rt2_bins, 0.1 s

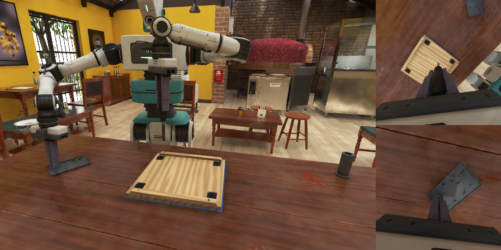R 479 -337 16, 8 -1 -100, 9 100 0, 2. L 453 123 272, 0 0 -100, -77 -64 0, 30. Base. Camera 1166 294 440, -94 -11 -31, -11 99 1

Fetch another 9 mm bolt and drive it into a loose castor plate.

0 128 128 128 128 128 128 254 128 127 126 128 128 128 253 128 128 128
